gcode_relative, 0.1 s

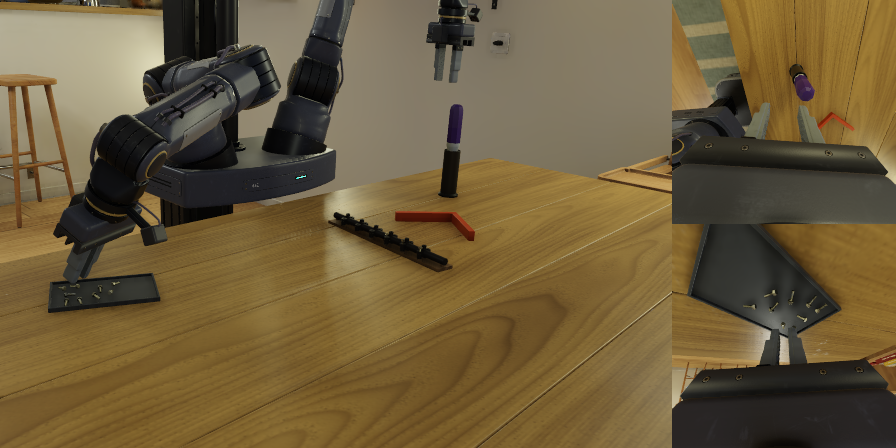R 399 -593 32, -47 -18 -87, 36 -93 -1, 11. L 372 337 283, -1 -1 -100, 98 -18 -1, 38. Base. Camera 1264 -976 397, -65 70 -30, 72 69 5

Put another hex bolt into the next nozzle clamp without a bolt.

T1 G91 G1 X-0.7 Y-0.3 Z-2.0
